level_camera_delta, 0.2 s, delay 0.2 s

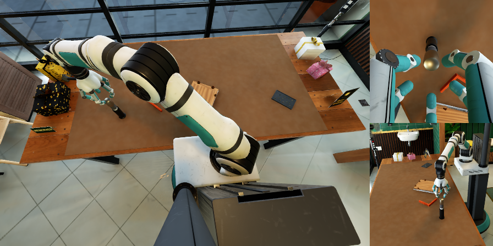R -418 588 396, 1 100 -1, 85 0 53, 64, tips 0 -41 146, 38 -13 146, 23 32 146, -24 32 146, -38 -13 146. Base. Camera 836, 0 92 38, 100 0 0

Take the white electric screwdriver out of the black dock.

R494506500500500501502t500500500i501500500m501501500r499501500l499500500 B500500500
